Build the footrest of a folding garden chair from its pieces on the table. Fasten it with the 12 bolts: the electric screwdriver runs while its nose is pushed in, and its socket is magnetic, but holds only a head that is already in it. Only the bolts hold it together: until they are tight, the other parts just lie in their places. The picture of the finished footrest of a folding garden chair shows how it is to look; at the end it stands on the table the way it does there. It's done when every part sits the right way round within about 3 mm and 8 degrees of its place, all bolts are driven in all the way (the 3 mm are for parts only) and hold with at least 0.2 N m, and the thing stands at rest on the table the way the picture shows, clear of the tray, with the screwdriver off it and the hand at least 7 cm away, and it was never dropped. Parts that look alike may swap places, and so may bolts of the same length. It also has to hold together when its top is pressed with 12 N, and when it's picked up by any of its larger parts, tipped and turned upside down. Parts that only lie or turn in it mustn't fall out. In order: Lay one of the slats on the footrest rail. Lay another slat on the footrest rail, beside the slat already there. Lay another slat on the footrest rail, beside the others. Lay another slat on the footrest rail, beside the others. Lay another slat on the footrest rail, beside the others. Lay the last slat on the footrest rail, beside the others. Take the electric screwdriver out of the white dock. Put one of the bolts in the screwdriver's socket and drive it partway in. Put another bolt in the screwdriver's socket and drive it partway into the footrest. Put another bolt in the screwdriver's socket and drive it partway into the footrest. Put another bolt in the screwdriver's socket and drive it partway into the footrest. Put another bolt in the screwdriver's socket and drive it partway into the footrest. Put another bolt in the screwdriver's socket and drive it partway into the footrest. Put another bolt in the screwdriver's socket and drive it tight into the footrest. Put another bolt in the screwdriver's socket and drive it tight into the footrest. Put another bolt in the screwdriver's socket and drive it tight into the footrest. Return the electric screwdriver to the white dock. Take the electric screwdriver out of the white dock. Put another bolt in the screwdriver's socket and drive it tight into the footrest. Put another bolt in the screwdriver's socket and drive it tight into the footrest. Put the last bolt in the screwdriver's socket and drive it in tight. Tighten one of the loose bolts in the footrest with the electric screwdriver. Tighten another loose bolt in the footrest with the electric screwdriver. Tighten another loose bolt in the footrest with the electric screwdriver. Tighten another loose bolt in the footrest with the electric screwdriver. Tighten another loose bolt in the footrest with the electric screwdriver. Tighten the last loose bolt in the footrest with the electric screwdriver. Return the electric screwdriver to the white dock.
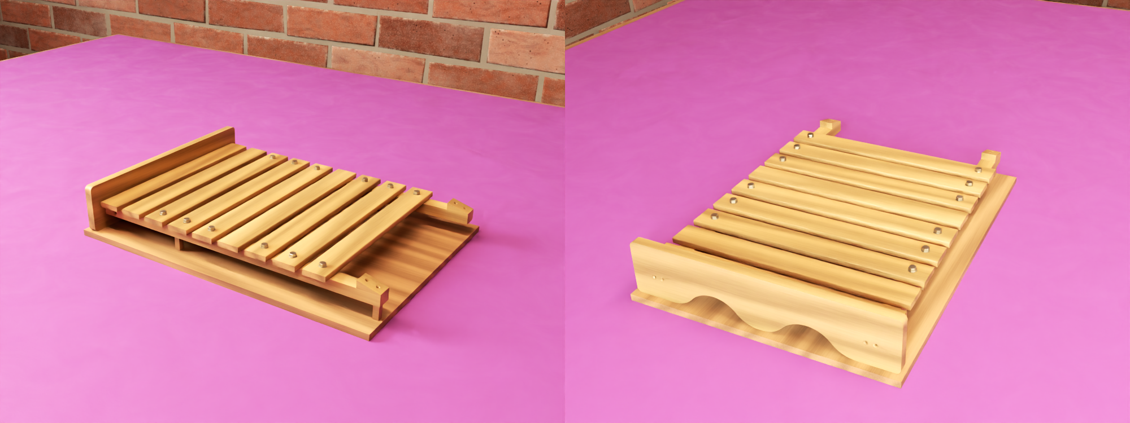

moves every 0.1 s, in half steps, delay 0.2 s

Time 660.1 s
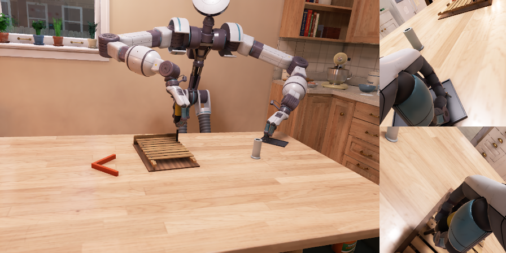C517 R494601600488599506558512420019t522539653i534577654m509580654e390521679 L623632658479598500553511584000t524451633i528435635m509444579e689537774

hold
R504498502497500503500i498491497 L500494500
R511498506494500508500 L500482497500502497500e502486496
R516500512489500515500 L499468490502506493500
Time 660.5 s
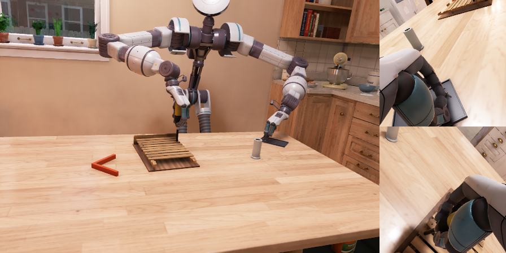C517 R494601600488599506558512420019t522539653i534577654m509580654e390521679 L623632658479598500553511584000t525451633i528435635m509444579e689537774

R522500515485500519500 L495458483504512483500
R524504518482500522500 L490460480506516473500
R524504518482500524500e531508472 L490460474506518465500
R524506518482500524500 L490464471505518463500
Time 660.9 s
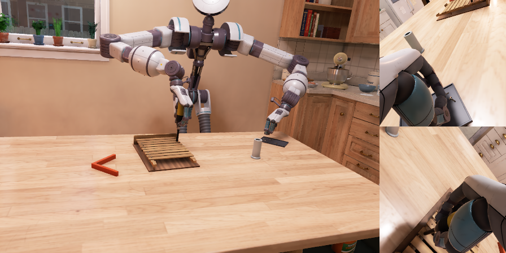C517 R497601602477597498557512419019t522539653i534577654m509580654e394522676 L622626656487599503558505581000t525451633i528435635m509444579e689533769

R523508517483500523500 L489468470504516462500e491478439
R519506512485500519500 L489468470499512460500
R512504508489500512500 L489470467498510459500
R507500505t501523492 L488474468495510459500
